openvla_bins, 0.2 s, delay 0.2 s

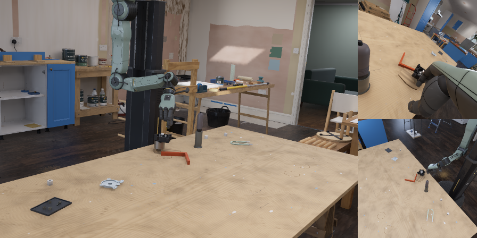R -49 28 2110, -1 98 21, -17 20 -96, 29, tips 19 23 149, 20 90 150, 7 52 89, -13 49 79. Base. Camera 615, 7 -97 -22

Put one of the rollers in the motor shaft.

130 142 146 128 127 125 0 129 141 124 130 114 125 129 128 125 128 128 126 128 128 128
